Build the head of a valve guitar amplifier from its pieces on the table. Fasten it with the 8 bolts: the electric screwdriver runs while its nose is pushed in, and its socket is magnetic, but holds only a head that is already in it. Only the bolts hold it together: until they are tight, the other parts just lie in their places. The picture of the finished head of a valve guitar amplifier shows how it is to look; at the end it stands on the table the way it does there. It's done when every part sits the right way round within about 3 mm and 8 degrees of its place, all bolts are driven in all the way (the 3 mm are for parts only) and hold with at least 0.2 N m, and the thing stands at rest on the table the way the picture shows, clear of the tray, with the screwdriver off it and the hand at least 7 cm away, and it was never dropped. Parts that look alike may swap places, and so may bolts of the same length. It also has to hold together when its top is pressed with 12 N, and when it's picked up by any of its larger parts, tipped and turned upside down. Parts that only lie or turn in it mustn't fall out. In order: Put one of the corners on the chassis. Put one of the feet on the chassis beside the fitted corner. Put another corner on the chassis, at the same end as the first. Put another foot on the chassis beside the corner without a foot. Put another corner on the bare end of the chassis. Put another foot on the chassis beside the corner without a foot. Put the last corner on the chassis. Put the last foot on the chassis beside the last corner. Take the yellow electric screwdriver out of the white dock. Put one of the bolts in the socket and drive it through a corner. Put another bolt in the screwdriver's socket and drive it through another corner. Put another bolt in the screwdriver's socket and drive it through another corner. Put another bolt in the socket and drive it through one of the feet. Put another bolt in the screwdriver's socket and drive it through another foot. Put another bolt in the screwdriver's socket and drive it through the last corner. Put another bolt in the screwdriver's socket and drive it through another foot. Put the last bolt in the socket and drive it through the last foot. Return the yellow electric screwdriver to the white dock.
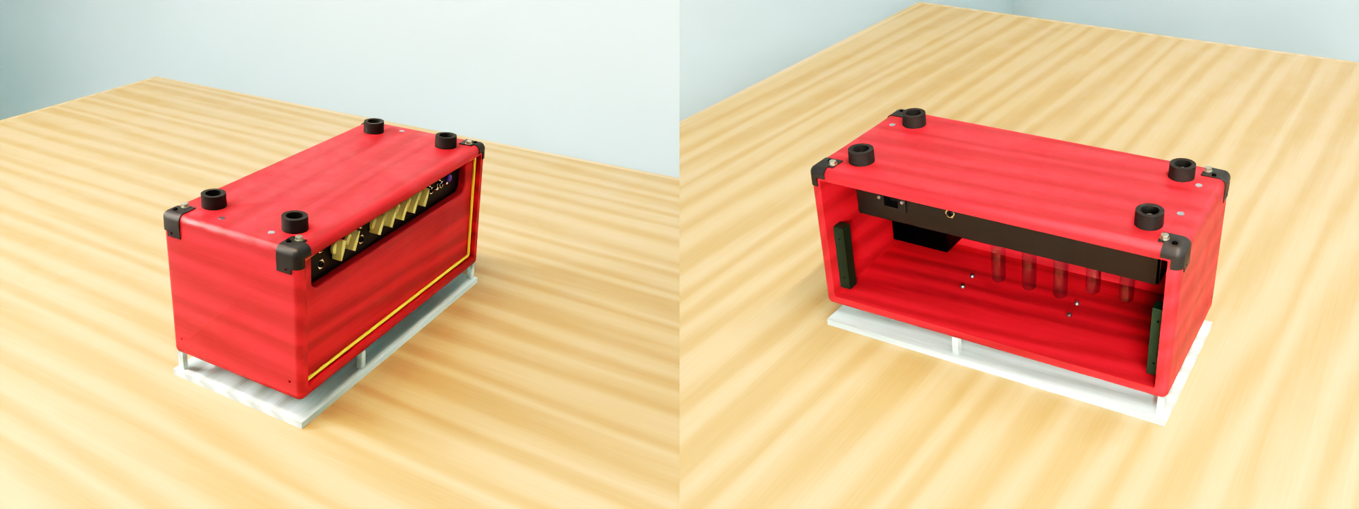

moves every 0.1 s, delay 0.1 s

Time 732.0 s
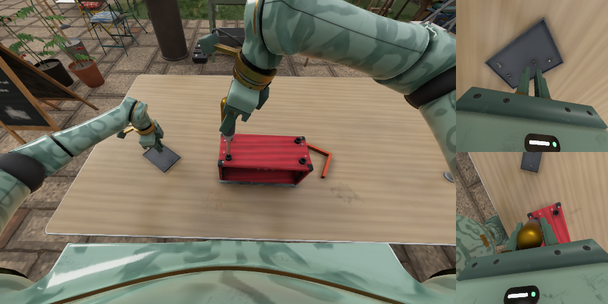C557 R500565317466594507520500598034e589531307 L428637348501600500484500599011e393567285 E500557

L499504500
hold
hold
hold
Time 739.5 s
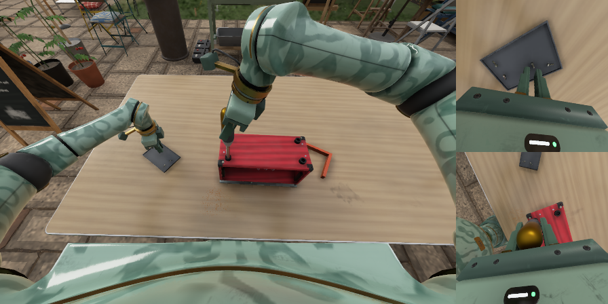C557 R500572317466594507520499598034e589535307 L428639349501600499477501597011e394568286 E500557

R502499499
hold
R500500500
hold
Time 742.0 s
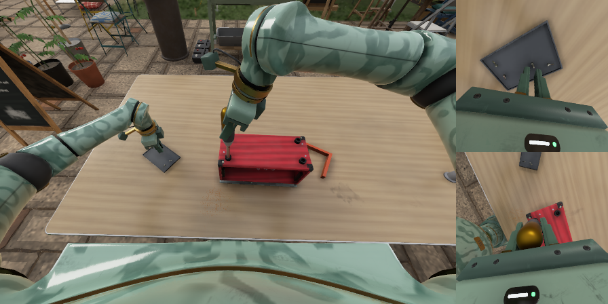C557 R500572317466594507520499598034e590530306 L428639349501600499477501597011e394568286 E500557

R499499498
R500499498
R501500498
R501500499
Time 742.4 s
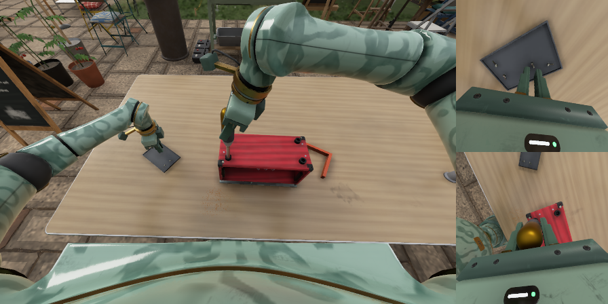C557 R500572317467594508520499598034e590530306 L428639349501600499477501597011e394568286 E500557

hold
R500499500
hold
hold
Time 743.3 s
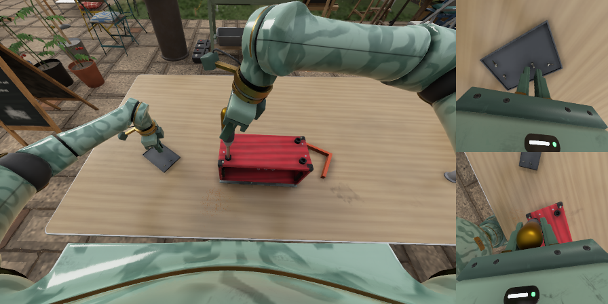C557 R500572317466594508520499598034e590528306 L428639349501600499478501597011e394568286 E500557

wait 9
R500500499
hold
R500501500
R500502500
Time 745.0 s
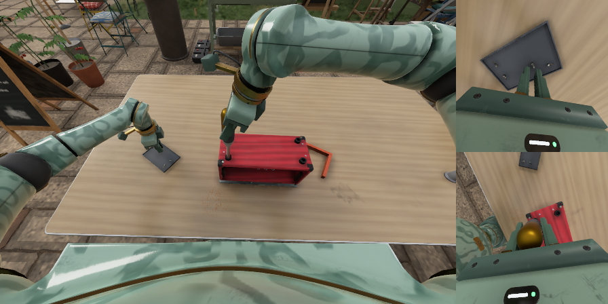C557 R500573317466594508520499598034e591527306 L428638349501600499477501597011e394568286 E500557

hold
hold
hold
R499503499
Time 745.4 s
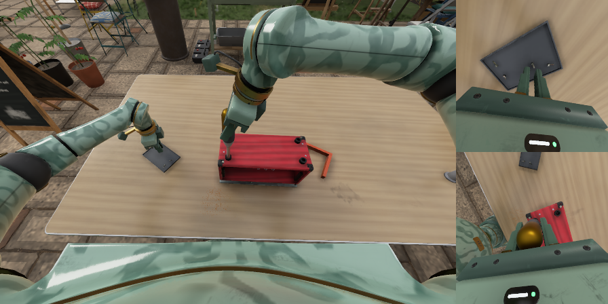C557 R500573317466594508520499598034e591527306 L428638349501600499477501597011e394568286 E500557

R500503499
hold
hold
R500504499
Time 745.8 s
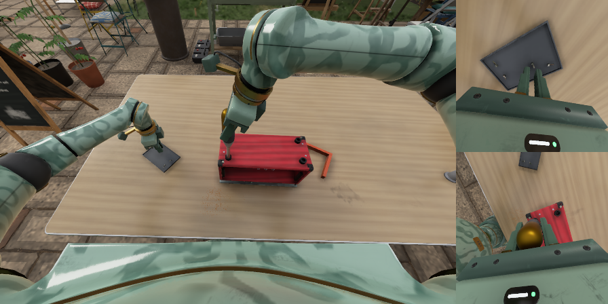C557 R500573317466594508520499598034e591527306 L428638349501600499477501597011e394568286 E500557

hold
hold
R500503500
hold
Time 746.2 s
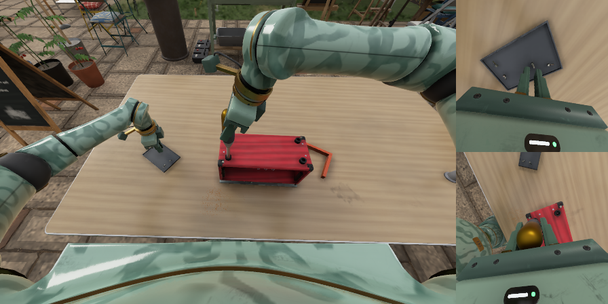C557 R500573317466594508520499598034e591527306 L428638349501600499477501597011e394568286 E500557

hold
R500504500
hold
hold
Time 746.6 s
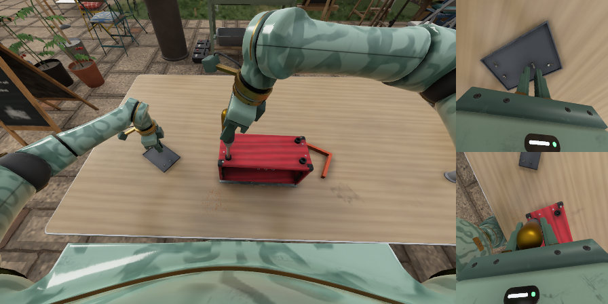C557 R500573317466594508520499598034e591527306 L428638349501600499477501597011e394568286 E500557

hold
hold
hold
hold
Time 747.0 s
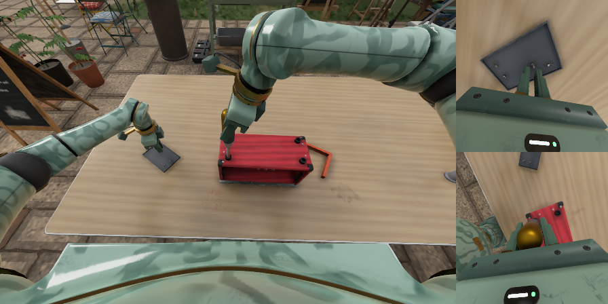C557 R500573317466594507520499598034e591527306 L428638349501600499477501597011e394568286 E500557

R500503499
hold
hold
hold
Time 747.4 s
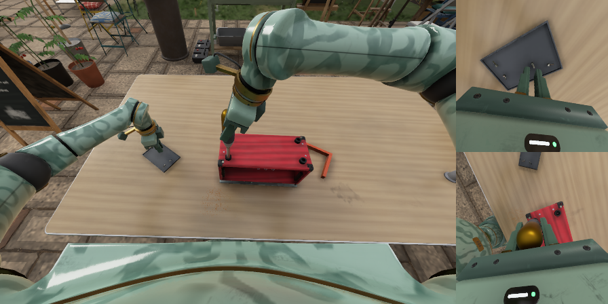C557 R500573317466594508520499598034e591527306 L428638349501600499477501597011e394568286 E500557

R500504500
hold
hold
hold
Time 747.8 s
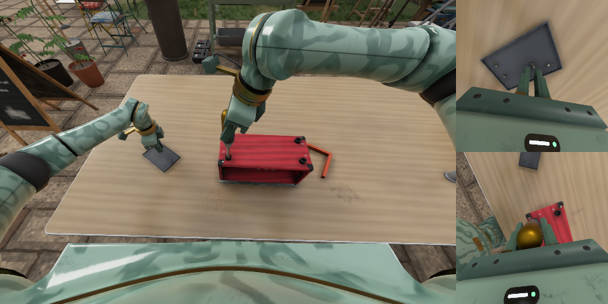C557 R500573317466594508520499598034e591528306 L428638349501600499477501597011e394568286 E500557

R500504499
hold
hold
hold
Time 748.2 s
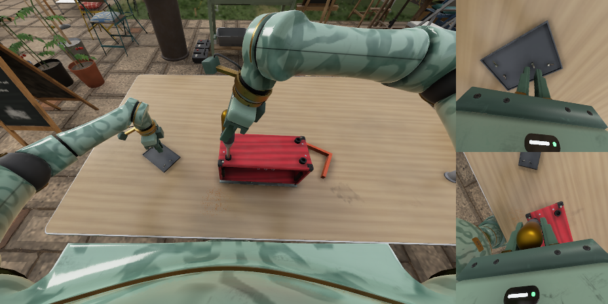C557 R500574317466594508520499598034e591528306 L428638349501600499477501597011e394568286 E500557

hold
hold
R500503500
hold
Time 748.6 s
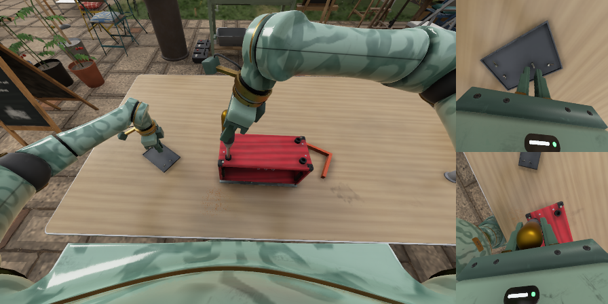C557 R500574317466594508520499598034e591528306 L428638349501600499477501597011e394568286 E500557

R500504500
hold
hold
hold
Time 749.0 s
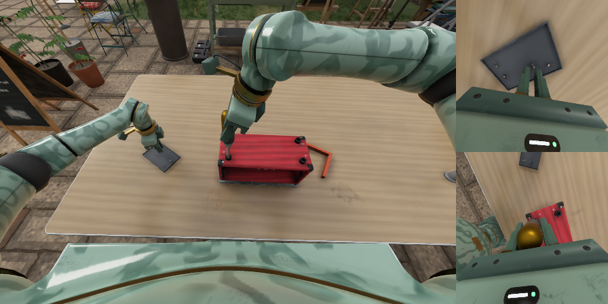C557 R500574317466594507519499598034e591528306 L428638349501600499477501597011e394568286 E500557

R500504500
hold
R500504499
hold
hold
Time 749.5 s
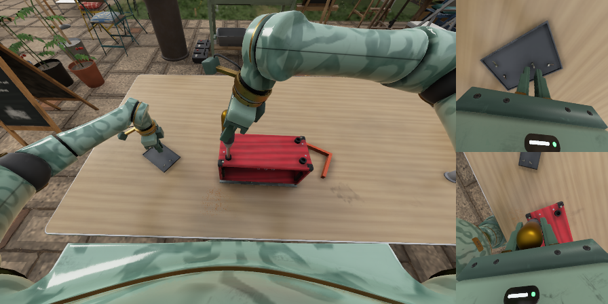C557 R500574317466594508520499598034e591528306 L428638349501600499477501597011e394568286 E500557

hold
hold
R500503500
R500500500
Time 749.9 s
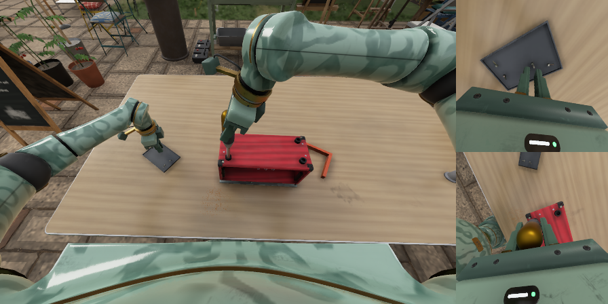C557 R500574317466594508520499598034e591528306 L428638349501600499477501597011e394568286 E500557

R500494500
R499487499
R499483499
R500481499
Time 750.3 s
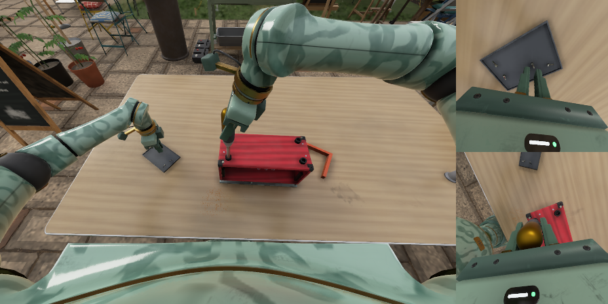C557 R500571317466594507520499598034e591526306 L428638349501600499477501597011e394568286 E500557

R501486499
R500492499
hold
hold
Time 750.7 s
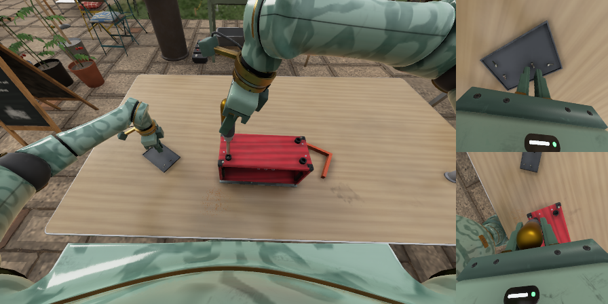C557 R500566317466594508520499598034e590522306 L428638349501600499477501597011e394568286 E500557

hold
hold
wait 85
L500501500500495500500
L500503501500489500500
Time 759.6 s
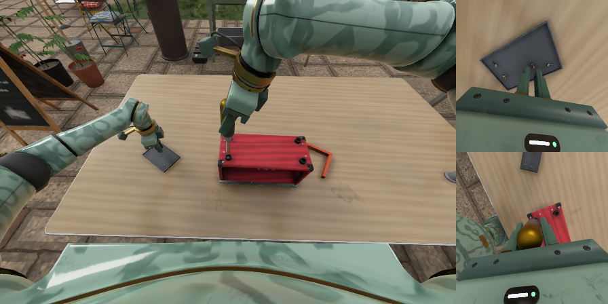C557 R500566317466594507520499598034e590522306 L428639349501600499477501597011e394568286 E500557

L500505501500487500500
L500504501500487500500
L499504501501491500500
L499504500501495500500
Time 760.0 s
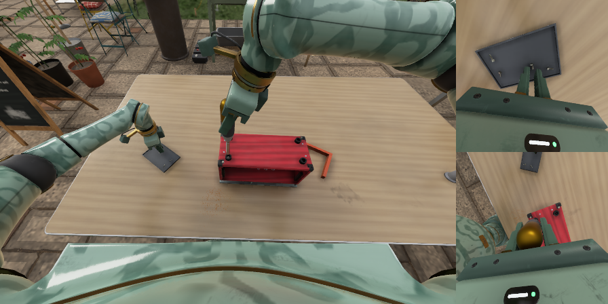C557 R500566317466594507520499598034e590522306 L427640349501600499459501591011e395570286 E500557

L500504500
hold
L500501500
L500501499
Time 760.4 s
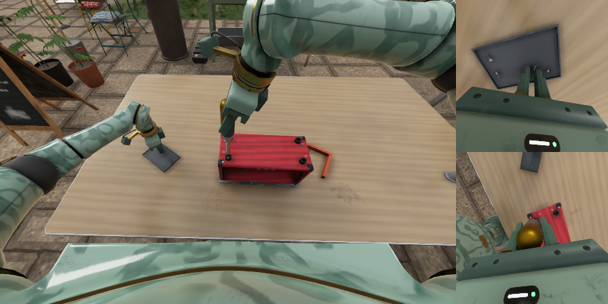C557 R500566317466594507520499598034e590522306 L427642350501600500457500590011e396571286 E500557

L500502499
L500502499
L500502499
L501502499
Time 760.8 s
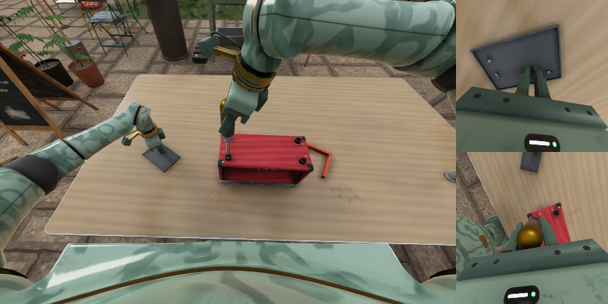C557 R500566317466594507520499598034e590522306 L427643350501600500457500590011e396571285 E500557

hold
L500499499
hold
hold
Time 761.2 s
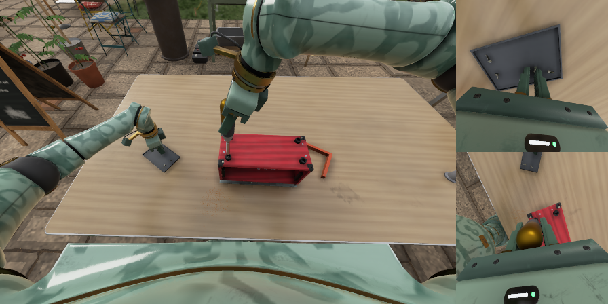C557 R500566317466594507520499598034e590522306 L427643349501600500457500590011e396571285 E500557

hold
hold
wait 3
L500500500500500500497
hold
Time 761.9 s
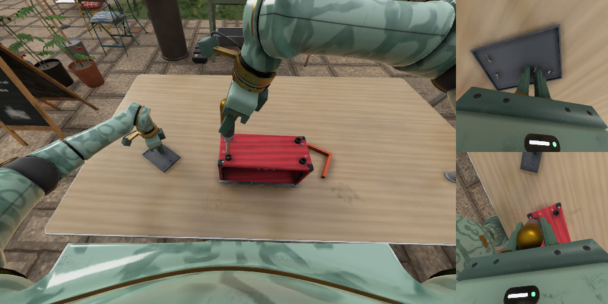C557 R500566317466594507520499598034e590522306 L427643349501600500457500590009e396571285 E500557

L501499500500500500497
hold
hold
hold
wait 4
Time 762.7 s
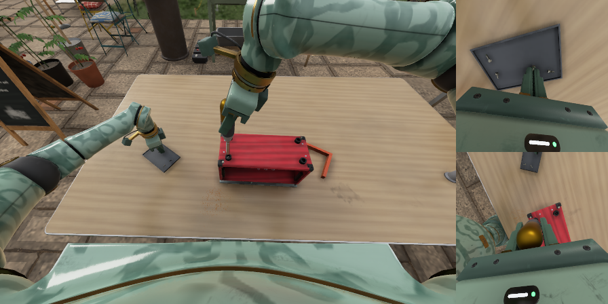C557 R500566317466594507520499598034e590522306 L427643350501600500457500590002e396571286 E500557

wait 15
L500497499
L500494499500502500500
L503490498502508500500
L506488497504515499500
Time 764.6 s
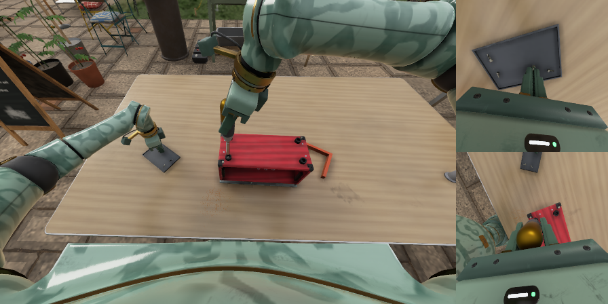C557 R500566317466594507520499598034e590522306 L427642349501600500459500591002e396571286 E500557

L510486495506524498500
L513486493507532498500
L516487491509539498500
L517487489511543498500
